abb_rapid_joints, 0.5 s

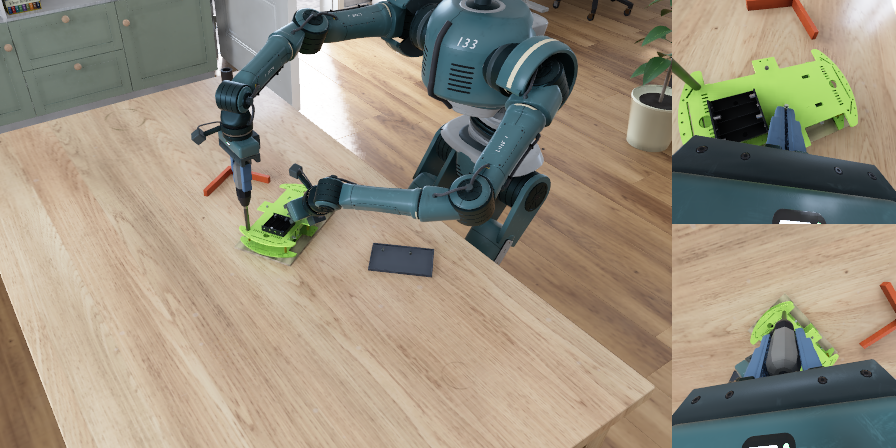R joints 97 2 -115 38 -66 81 31, 623 -81 186, 1 1 -100, 1 -100 -1, 32. L joints 59 20 -79 75 -83 48 -52, 500 -59 62, 1 -73 -69, -100 -1 0, 2. Torso joints 386. Base. Camera 1107 1067 1017, -43 -67 -61, -84 54 0
T_ROB_R: MoveAbsJ [97.3,2.4,-115.1,37.7,-65.6,80.6,30.9], vmax, fine, tool0;
T_ROB_R: g_MoveTo 32.5;
T_ROB_L: MoveAbsJ [59.4,20.4,-78.7,74.8,-82.5,47.8,-51.8], vmax, fine, tool0;
T_ROB_L: g_MoveTo 1.8;
Set_torso [385.5];
Set_base [0.0,0.0,0.0];

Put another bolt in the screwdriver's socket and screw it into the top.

T_ROB_R: MoveAbsJ [100.5,4.1,-114.0,41.0,-64.7,82.9,33.6], vmax, fine, tool0;
T_ROB_R: g_MoveTo 0.4;
T_ROB_L: MoveAbsJ [59.5,20.4,-78.9,74.8,-82.8,48.0,-51.4], vmax, fine, tool0;
T_ROB_L: g_MoveTo 0.3;
Set_base [-0.1,-0.2,0.0];
